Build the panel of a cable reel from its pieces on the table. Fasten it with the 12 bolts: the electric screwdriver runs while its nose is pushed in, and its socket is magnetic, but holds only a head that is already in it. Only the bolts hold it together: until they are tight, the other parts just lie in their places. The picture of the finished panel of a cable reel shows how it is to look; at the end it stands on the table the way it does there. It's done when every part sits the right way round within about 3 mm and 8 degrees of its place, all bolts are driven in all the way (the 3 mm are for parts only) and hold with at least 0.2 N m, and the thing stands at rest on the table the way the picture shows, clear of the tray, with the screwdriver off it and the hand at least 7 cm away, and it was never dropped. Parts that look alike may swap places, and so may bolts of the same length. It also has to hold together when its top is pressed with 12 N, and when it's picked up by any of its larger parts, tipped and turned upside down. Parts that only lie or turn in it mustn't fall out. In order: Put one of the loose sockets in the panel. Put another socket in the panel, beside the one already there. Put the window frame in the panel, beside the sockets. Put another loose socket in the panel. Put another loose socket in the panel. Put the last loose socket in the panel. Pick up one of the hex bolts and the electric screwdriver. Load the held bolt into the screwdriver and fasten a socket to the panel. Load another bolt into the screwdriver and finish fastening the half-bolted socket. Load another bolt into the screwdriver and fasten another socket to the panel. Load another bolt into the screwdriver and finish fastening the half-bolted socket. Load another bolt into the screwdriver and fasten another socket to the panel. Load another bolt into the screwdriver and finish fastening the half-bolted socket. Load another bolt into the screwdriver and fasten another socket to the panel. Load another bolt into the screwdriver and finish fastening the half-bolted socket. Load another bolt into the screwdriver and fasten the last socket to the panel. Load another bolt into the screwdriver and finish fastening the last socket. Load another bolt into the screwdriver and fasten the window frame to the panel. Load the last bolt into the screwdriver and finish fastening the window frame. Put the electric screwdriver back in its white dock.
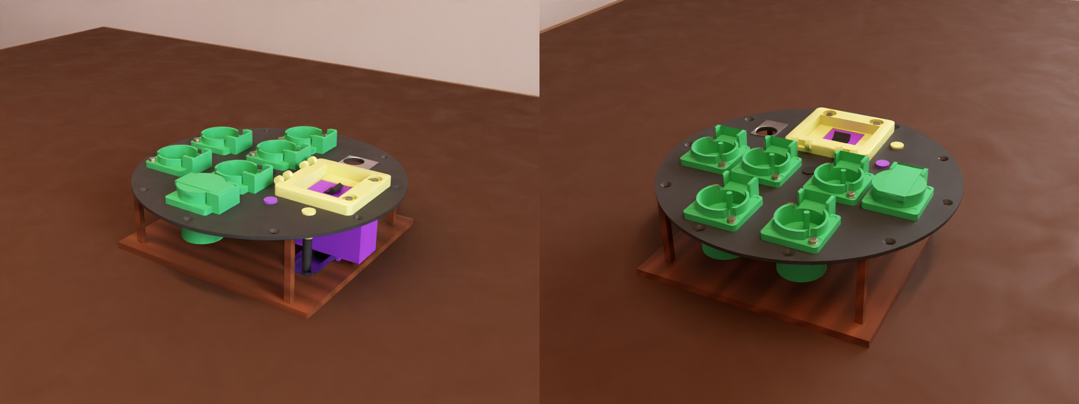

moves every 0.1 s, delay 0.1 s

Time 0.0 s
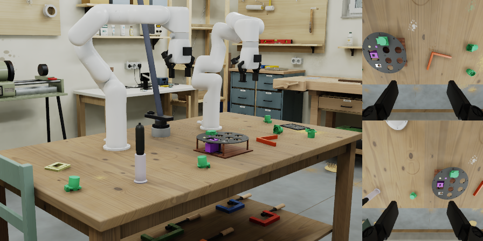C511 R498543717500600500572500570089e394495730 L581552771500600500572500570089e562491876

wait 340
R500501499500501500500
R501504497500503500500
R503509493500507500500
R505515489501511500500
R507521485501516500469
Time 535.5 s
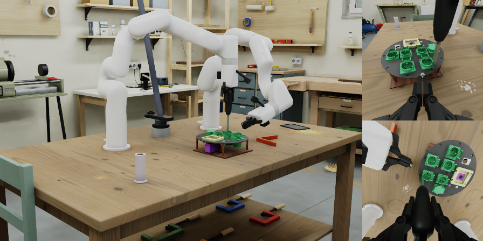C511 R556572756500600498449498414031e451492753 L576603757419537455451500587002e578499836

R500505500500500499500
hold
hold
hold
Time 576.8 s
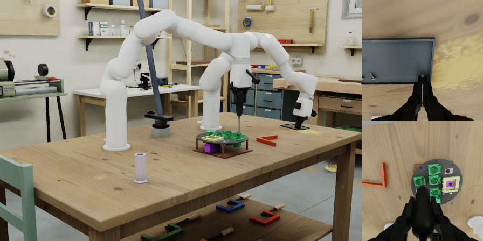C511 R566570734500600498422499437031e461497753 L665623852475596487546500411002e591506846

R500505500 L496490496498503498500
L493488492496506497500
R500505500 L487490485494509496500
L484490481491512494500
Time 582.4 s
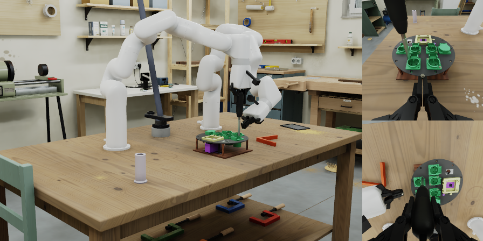C511 R566571733500600498423499436031e461497753 L575603758436543437430500571002e566492841

R500496500500498500500
R500494500
R501492500
R500491500
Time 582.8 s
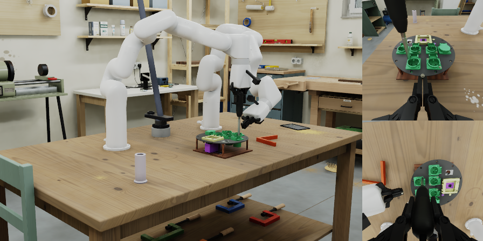C511 R566570734500600498425499434031e461497753 L575603758436543437430500571002e566492841

R498494501
R498494503
R498495503
R498497502
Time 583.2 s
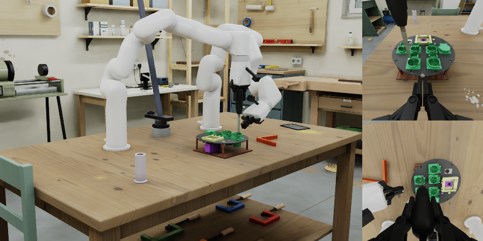C511 R565567734500600498425499434031e460496753 L575603758436543437430500571002e566492841

hold
hold
hold
hold
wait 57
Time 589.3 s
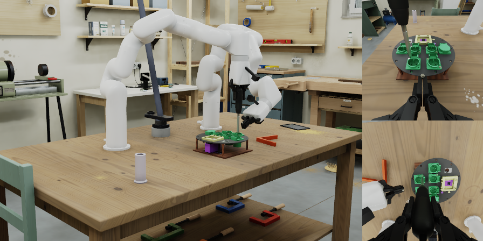C511 R565567734500600498425499434031e460496752 L575603758436543437430500571002e566492841

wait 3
R501497501
R501495502
R501492506500499500500
R502489511500498500500
R505486519500497500500
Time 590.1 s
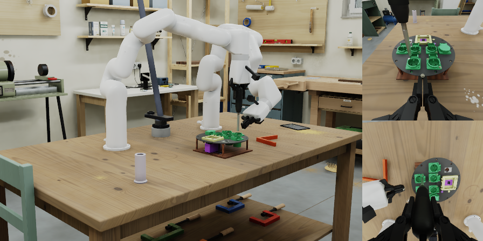C511 R565565735500600498425499434031e460496753 L575603758436543437430500571002e566492841

R506487523500497500500
R507489527500497500500
R508488529500496500500
R507489527500496500500
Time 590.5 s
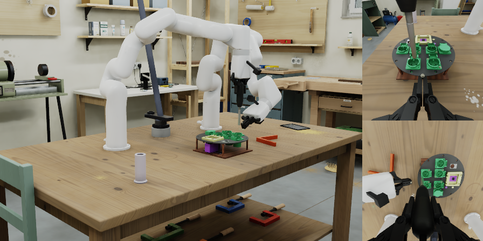C511 R568560745500600498428499431031e461497755 L575603758436543437430500571002e566492841

R507490522500497500500
R505492516500498500500
R504494512
R502497506
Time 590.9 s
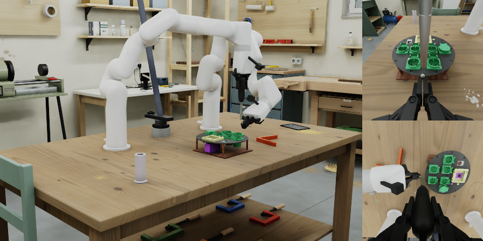C511 R571556755500600498432499427031e464499757 L575603758436543437430500571002e566492841

hold
R500499500
R500499500
hold
hold
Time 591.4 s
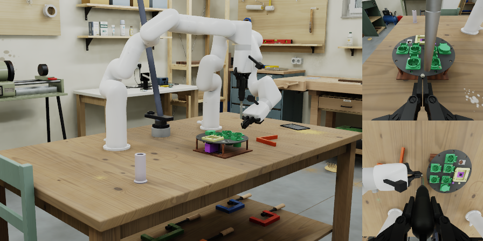C511 R571555757500600498432499427031e465500757 L575603758436543437430500571002e566492841

hold
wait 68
R501501500
R502504499
R503507498
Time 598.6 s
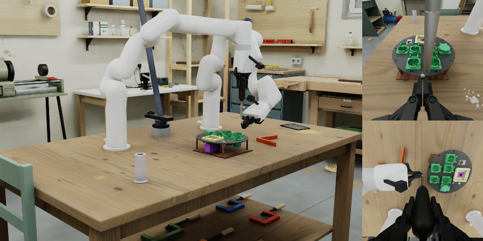C511 R572556757500600498432499427031e465500757 L575603758436543437430500571002e566492841

R503508498
R502507498
R501505499500499500500
R501502499500498500500
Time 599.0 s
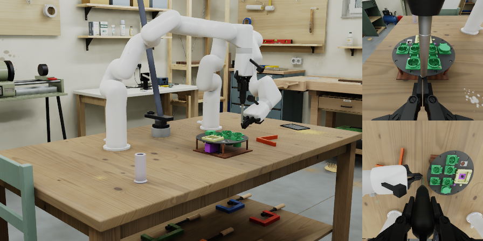C511 R572559756500600498432499427031e466501757 L575603758436543437430500571002e566492841

R500502500500496500500
R500501500500496500500
hold
R500499500500502500500
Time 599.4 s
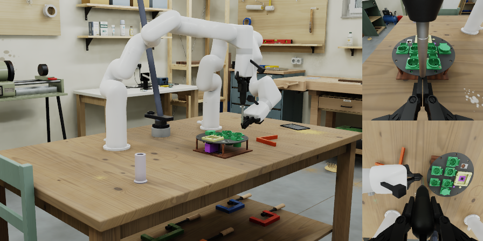C511 R573560756500600498435499424031e466501757 L575603758436544437430500571002e566492841

R500499500500506500500
R500500501500507500500
R499500501500505500500
hold
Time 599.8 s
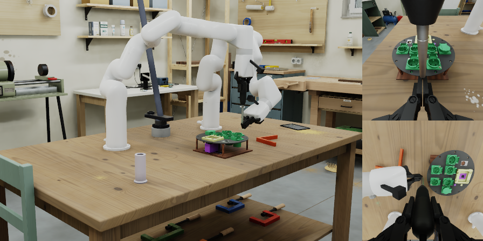C511 R573560756500600498430498429031e466501758 L575603758436543437430500571002e566492841

R500499499501498500500
R500499499501496500500
R500500500
R500500500500498500500
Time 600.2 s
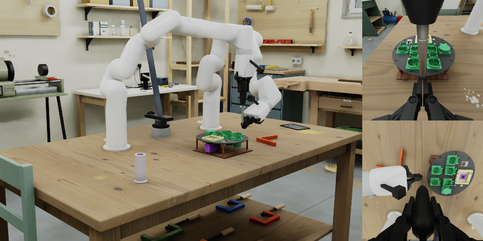C511 R573560755501600498431499427031e466501757 L575603758436543437430500571002e566492841

hold
R500500500
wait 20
L500500500500500500514
L500500500500500500503
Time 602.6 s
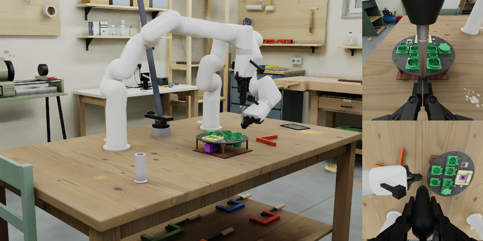C511 R573560755500600498432499426031e466501757 L575603758436544437430500571002e566492841

hold
hold
hold
hold
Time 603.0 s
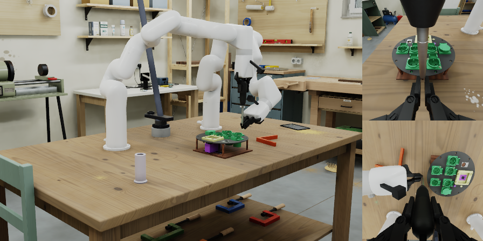C511 R573561755500600498432499426031e466501757 L575603758436544437430500571008e566492841

L500500500
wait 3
R500498499 L501500501
R499497499 L502499502
R499496498 L504498504
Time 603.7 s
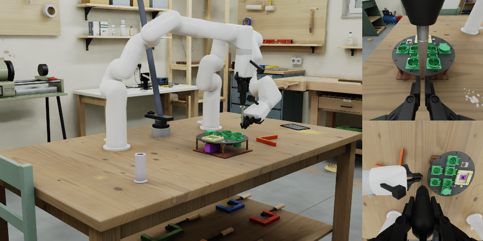C511 R573560755500600498432499426031e466501757 L575603758436544437430500571008e566492841

R498495498 L506497506
R497494497 L508497509501500500500
R496495496 L511496514502500499500
R495498494e495497502 L514497518503501497500
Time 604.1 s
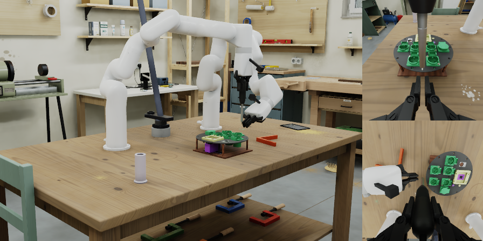C511 R572558754501600498432499426031e465500757 L578602761436544437430500571008e565492842

R493502492 L517500523504501495500
R492504491 L519503528505501494500
R492506488 L522505533506501492500
R491508490 L523505534507502491500
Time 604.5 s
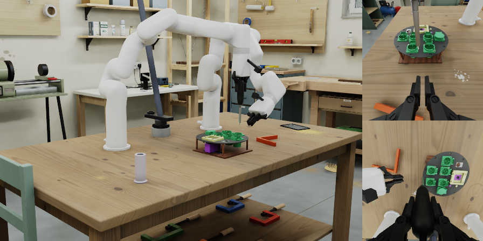C511 R569560751501600498432499427031e462498757 L586602772439553441431501572008e563490846

R492507490 L523505535508502491500
R494506491 L522506535508502492500
R496504494 L523506535508501491500
R497502496 L525506537508501491500
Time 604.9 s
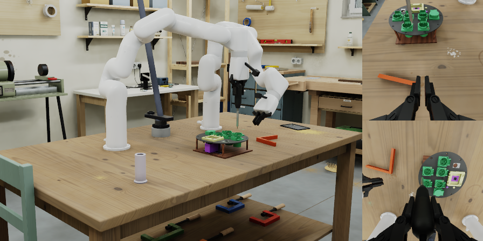C511 R565563747500600498432499426031e459496755 L596605787446567448432502574008e559489850

R498500498 L524506537508502491500
L524506536508502491500
L523505535508502491500
L524504536508501491500
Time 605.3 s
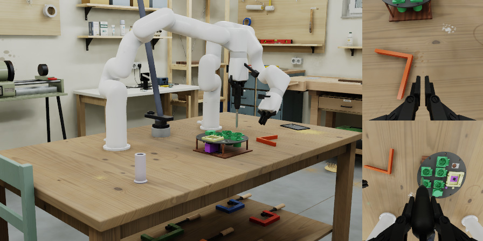C511 R565563746500600498432499426031e458495754 L606607803455579458434503575008e557488853

L524504535508501491500
L524505533508502491500
L525505535508502491500
L525504536508501491500
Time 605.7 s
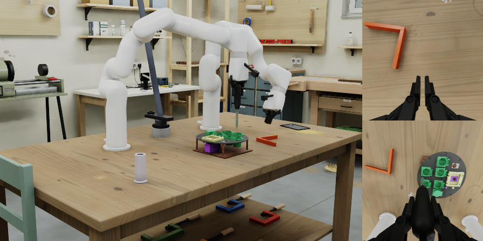C511 R565563746500600498432499426031e458495754 L617609818466588468436503577008e556488855

L523505537508501491500
L523505537508501490500
L522505536508502490500
L522505534508502491500
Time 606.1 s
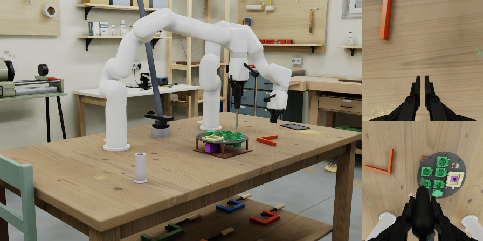C511 R565563746500600498432499426031e458495754 L627611834478595478438503578008e557488856

L522505534508501491500
L523505535508501491500
L524505536508501491500
L524505537508501490500
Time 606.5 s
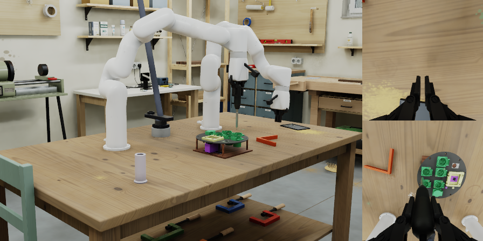C511 R565563746500600498432499426031e458495754 L637613849490599490440502580008e559488857

L524505536508501490500
L524505536508501491500
L523504535507502491500
L522503535507502491500
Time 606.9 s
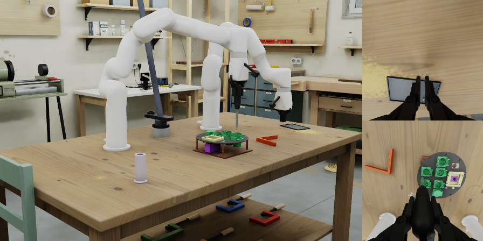C511 R565563746501600498432499426031e458495754 L648615865503600501442501581008e563490858

L520503531507501492500
L518503525506500493500
L513502518504500495500
L509502513503500496500
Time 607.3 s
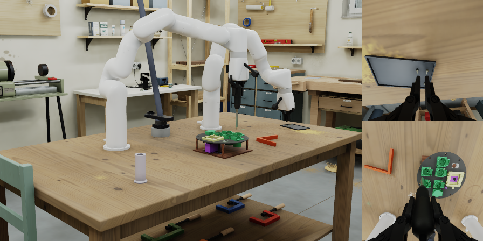C511 R565563746500600498432499426031e458495754 L656617877514599510443500582008e568491858

L505500507
hold
L500500500
hold
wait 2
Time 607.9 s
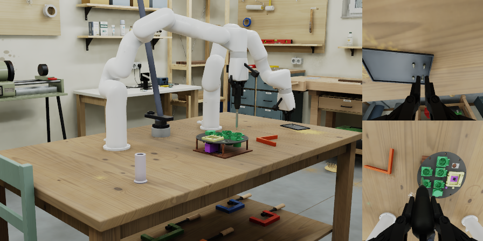C511 R565563746500600498432499426031e458496754 L658617880517598511443500582008e570492858

hold
hold
hold
hold
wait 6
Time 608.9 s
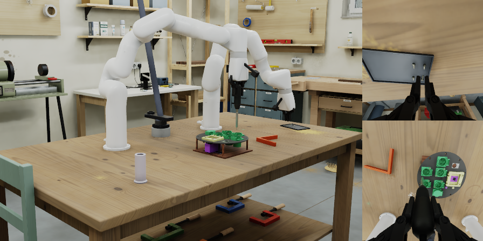C511 R565563746500600498432499426031e458495754 L658617880517598511443500582008e570492858

hold
hold
hold
hold
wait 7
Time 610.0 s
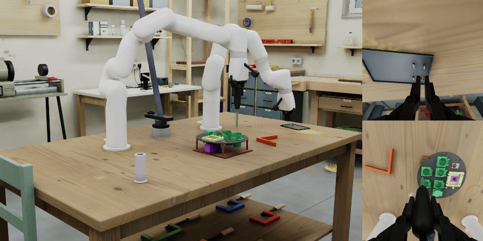C511 R565563746500600498432499426031e458495754 L658617880517598511443500582008e570492858

hold
hold
hold
hold
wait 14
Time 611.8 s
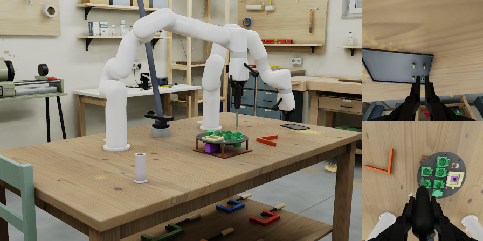C511 R565563746500600498432499426031e458495754 L658617880517598511443500582008e570492858

hold
hold
hold
hold
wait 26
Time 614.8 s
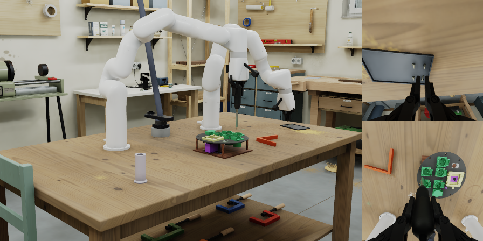C511 R565563746500600498432499426031e458495754 L658617880517598511443500582008e570492858

hold
hold
hold
hold
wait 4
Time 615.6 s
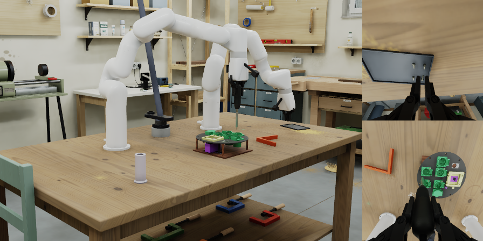C511 R565563746500600498432499426031e458495754 L658617880517598511443500582008e570492858

hold
hold
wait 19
R501502499 L500502500500502500500
R503506499 L500505499500505500500
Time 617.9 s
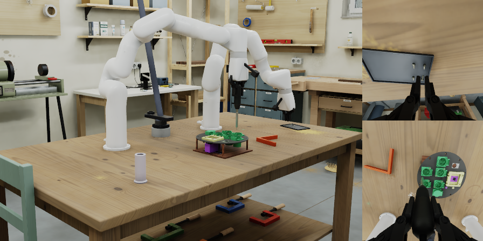C511 R565563746501600498432499426031e458495754 L658617880517598511443500582008e570492858

R503509498 L499509499500507500500
R502509498 L498511499500508500500
R502506498 L499511500500506500500
R500505499 L500509500500503500500
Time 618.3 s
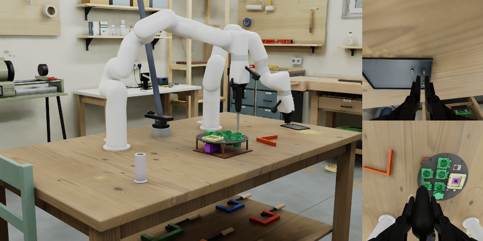C511 R566567745500600498432499426031e459496755 L657621879518598510452500588008e572493859

R500502500 L500506500
R500502500 L500504500
R500501500
R500500500
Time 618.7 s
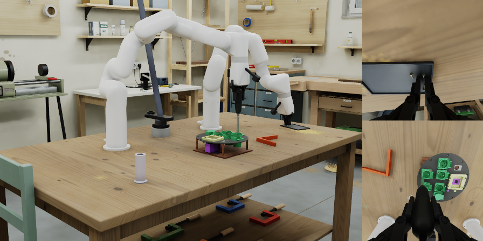C511 R566569745500600498432499426031e460496755 L658623879518598509453500588008e575494859

hold
hold
hold
hold
